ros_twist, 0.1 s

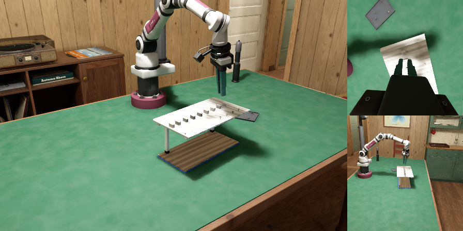R 483 19 200, -6 19 -98, 96 -25 -11, 12. Camera 1231 -710 570, -75 52 -41, 57 82 0

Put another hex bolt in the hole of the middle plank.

twist: {linear: {x: -0.130, y: 0.164, z: -0.054}, angular: {x: -0.82, y: 0.18, z: 0.81}}
gripper: {position: 0.012}
